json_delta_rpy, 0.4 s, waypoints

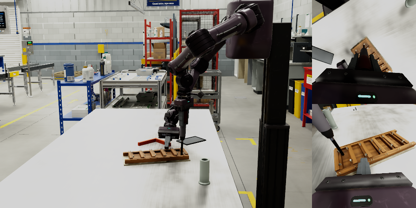R 437 73 801, 8 85 -51, 100 -9 1, 0. L 350 141 944, 1 -1 -100, 50 87 0, 34. Base. Camera 343 1708 1336, 9 -98 -19, -100 -9 -1

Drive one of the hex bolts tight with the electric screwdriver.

{"right": {"position": {"x": -0.7, "y": -1.0, "z": -5.0}, "rotation": {"roll": -0.8, "pitch": 0.3, "yaw": -0.1}}, "left": {"position": {"x": -1.3, "y": 2.8, "z": -6.4}, "rotation": {"roll": 0.4, "pitch": 0.4, "yaw": 0.0}, "grip": 0.00}, "base": {"forward": 0.1, "left": -0.2, "turn_left": 0.0}}
